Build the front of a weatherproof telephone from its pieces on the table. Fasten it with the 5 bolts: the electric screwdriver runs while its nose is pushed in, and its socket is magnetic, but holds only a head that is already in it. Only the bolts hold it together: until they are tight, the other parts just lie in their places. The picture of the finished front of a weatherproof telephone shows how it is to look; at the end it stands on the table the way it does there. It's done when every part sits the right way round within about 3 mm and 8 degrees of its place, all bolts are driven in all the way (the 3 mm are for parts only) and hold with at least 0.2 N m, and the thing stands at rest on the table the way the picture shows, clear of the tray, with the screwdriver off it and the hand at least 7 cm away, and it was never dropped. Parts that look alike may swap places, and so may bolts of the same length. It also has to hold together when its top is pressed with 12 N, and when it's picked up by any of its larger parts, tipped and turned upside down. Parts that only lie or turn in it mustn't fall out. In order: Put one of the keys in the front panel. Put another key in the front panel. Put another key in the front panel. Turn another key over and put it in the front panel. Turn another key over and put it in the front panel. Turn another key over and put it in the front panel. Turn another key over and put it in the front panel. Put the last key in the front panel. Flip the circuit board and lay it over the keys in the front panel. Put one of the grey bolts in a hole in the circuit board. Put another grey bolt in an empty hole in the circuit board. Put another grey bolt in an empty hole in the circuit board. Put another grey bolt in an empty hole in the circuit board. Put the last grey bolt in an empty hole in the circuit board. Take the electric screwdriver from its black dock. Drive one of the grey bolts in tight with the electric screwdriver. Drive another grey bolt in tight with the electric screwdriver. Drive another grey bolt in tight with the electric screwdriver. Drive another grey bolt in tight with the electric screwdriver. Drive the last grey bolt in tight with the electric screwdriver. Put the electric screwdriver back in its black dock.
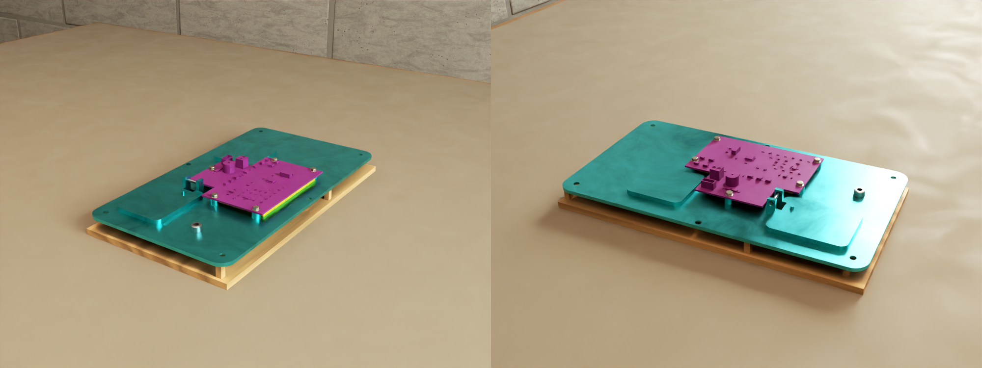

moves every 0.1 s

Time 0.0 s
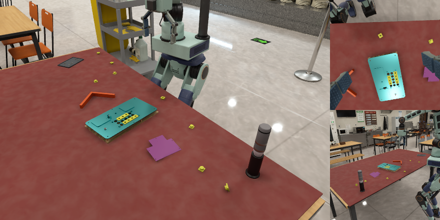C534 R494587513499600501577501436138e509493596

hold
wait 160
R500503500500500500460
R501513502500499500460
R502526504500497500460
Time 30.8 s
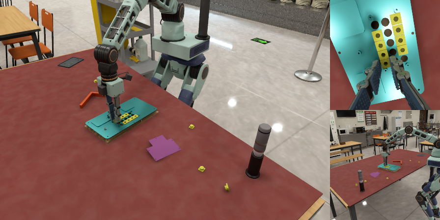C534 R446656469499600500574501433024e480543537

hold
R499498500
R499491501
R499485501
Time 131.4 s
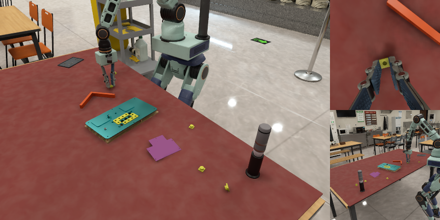C534 R423660553501600501422501438019e468516568

hold
hold
R500500500500500500493
R500500500500500500504
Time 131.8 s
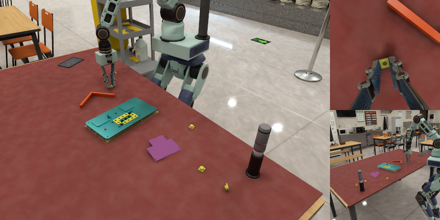C534 R423660553501600501422501438018e468516568

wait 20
R500498500
R501487498
R502476494
R506473483500499500500
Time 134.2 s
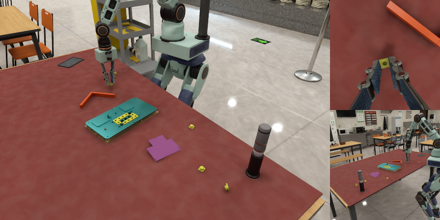C534 R424655552501600500422501438018e471513569

R511476470501498500500
R516485459501497500500
R518494453500497500500
R516498451500498500500
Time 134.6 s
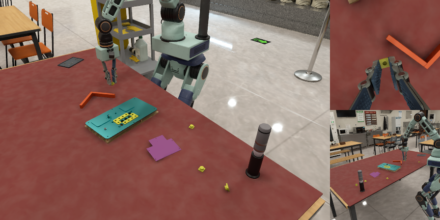C534 R430648535501600501424501435018e481512564

R516498450500498500500
R517498451499497500500
R519497452499497500500
R519498453499497500500
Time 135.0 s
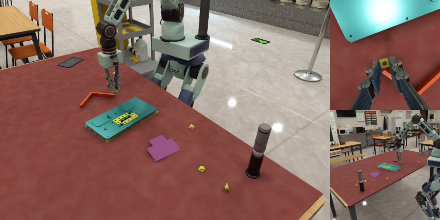C534 R438647514501600502427502432018e487516555

R519499452499497500500
R519498453499497500500
R519497454
R520497454499498500500
